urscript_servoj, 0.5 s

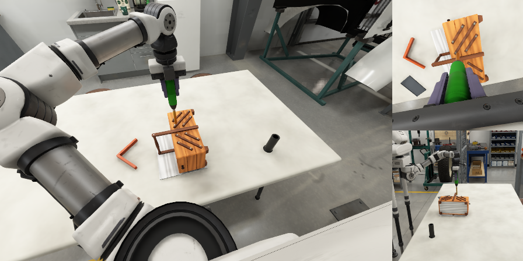R joints -47 113 79 98 65 96 -54, 720 -61 342, 0 0 -100, -2 -100 0, 32. Torso joints 640. Base. Head -16 49. Camera 245 -21 668, 63 -18 -76, -27 -96 0
servoj([-0.8130, 1.9797, 1.3793, 1.7141, 1.1400, 1.6827, -0.9479])
rq_move(180)
set_torso([0.640])
set_base([0.000, 0.000, 0.0000])
set_head([-0.2767, 0.8568])

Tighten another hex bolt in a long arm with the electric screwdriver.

servoj([-0.8408, 1.9772, 1.3695, 1.7442, 1.1350, 1.6812, -0.9510])
rq_move(202)
set_base([0.000, 0.000, 0.0004])
set_head([-0.2756, 0.8568])
